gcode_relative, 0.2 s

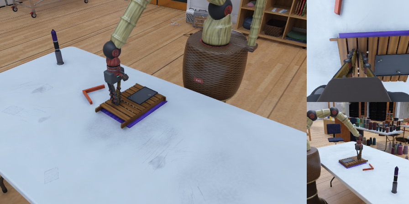R 641 -239 58, 0 0 -100, -100 8 0, 13. Base. Camera 1427 565 828, -66 -48 -58, -59 81 0

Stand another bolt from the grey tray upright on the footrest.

G91 G1 X-0.3 Y-4.2 Z-0.9 A0.1 B0.1 C2.5 S13.0
